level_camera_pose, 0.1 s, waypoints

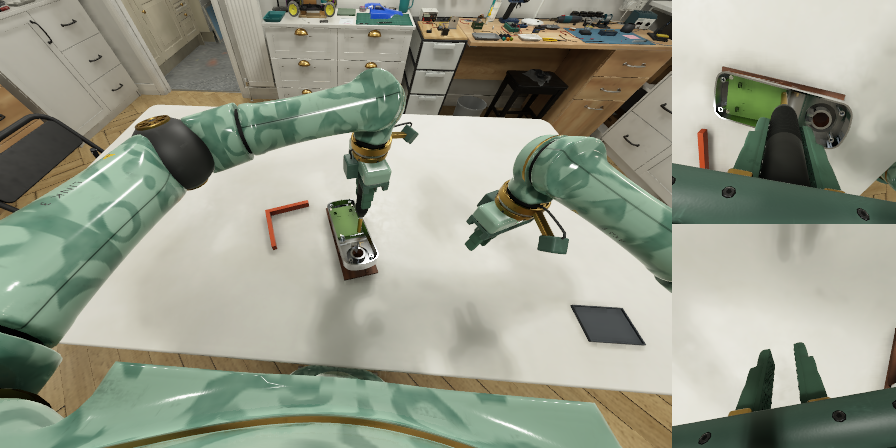R 304 418 241, 0 100 -1, -93 0 -36, 22. L 61 380 335, 1 100 0, 23 -1 -97, 30. Base. Camera 1309, 0 82 57, 100 0 0
R576604310500600499407500464022 L515595334501600500523499403030 B500500500

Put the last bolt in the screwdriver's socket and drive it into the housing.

R576605310500600500406499465022 L516595333499600500522501403015
